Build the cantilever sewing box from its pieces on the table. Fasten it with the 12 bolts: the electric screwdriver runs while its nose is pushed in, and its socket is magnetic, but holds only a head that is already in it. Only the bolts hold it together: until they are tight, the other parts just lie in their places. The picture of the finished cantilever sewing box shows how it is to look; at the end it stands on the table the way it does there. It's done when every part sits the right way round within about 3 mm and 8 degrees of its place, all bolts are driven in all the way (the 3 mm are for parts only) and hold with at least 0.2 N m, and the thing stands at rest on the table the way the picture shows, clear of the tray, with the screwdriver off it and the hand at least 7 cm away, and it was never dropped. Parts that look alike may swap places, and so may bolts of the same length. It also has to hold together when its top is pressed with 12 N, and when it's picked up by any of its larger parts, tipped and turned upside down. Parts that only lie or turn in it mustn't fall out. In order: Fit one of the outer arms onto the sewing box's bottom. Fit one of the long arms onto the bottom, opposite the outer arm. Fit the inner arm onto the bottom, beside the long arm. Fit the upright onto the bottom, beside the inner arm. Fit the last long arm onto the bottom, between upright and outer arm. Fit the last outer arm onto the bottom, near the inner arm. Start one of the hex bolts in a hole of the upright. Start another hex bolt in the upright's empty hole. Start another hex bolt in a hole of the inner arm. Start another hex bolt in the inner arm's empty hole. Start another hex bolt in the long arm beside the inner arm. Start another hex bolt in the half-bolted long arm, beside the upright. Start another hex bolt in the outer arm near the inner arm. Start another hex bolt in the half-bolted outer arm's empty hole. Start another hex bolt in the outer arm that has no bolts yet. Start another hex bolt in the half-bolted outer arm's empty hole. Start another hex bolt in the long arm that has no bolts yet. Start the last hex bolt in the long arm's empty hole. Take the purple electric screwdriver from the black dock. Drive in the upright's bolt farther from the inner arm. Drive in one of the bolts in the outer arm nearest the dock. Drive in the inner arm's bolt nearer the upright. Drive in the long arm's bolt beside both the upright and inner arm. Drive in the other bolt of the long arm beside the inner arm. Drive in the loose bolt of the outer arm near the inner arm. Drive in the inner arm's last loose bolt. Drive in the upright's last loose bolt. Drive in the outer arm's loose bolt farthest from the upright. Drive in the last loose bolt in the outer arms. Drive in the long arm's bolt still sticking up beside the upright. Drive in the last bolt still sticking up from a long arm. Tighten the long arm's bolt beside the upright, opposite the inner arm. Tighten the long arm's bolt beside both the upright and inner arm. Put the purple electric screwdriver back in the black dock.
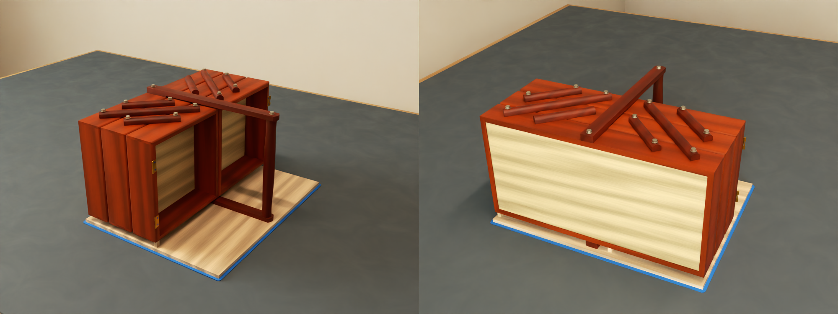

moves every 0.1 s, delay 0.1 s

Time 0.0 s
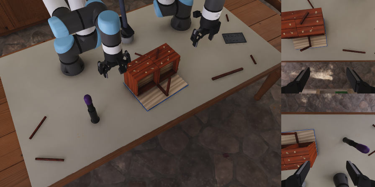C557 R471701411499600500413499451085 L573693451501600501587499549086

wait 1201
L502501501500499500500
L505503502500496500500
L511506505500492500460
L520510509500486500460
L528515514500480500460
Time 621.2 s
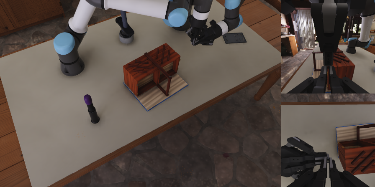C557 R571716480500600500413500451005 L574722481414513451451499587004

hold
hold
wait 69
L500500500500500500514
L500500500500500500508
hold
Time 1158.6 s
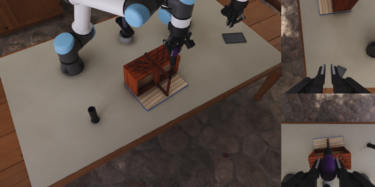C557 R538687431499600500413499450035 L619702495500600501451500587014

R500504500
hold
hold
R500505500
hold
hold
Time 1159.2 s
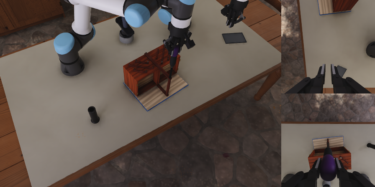C557 R538687431500600500413499450035 L619702495500600501451500587014

hold
hold
hold
hold
hold
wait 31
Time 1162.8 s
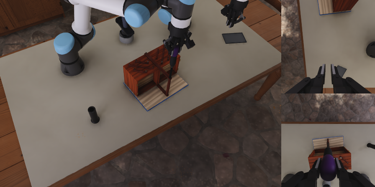C557 R538687431500600500413499450035 L619702495500600501451500587014

hold
hold
hold
hold
hold
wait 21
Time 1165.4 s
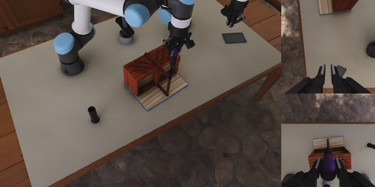C557 R538687431500600500413499450035 L619702495500600501451500587014

hold
hold
hold
hold
hold
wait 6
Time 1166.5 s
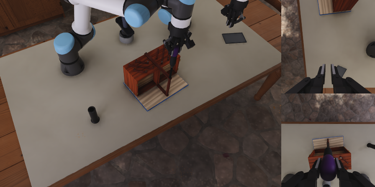C557 R538687431500600500413499450035 L619702495500600501451500587014

hold
hold
hold
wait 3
R500504500
R500501500
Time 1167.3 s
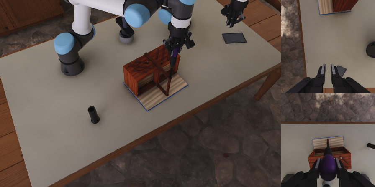C557 R538687431500600500413500450035 L619702495500600501451500587014

R500498500
R499493500
R495490501
R485487504
R476489507
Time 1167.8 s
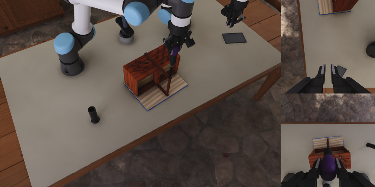C557 R535683432499600500413500450035 L619702495500600501451500587014

R467492511
R461495513
R459495514
R460496513
R464498511
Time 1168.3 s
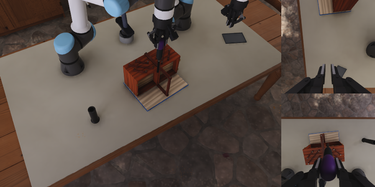C557 R515680438500600500413500450035 L619702495500600501451500587014

R472500509
R483502506
R493504503
R499504501
R500502500
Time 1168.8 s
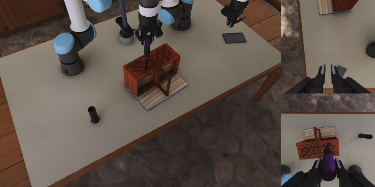C557 R507682441500600500413500451035 L619702495500600501451500587014

hold
R500500500
hold
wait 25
R500500500
R500503500
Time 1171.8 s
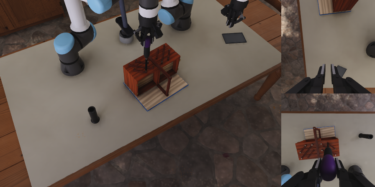C557 R507683441500600500413500450035 L619702495500600501451500587014

R500504500
R500504500
R500504500
R500504500
R500505500
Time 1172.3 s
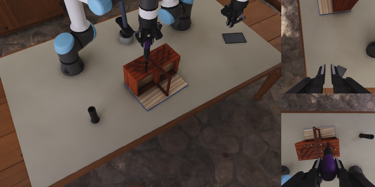C557 R507685441500600500413500450035 L619702495500600501451500587014

hold
hold
hold
hold
R500504500
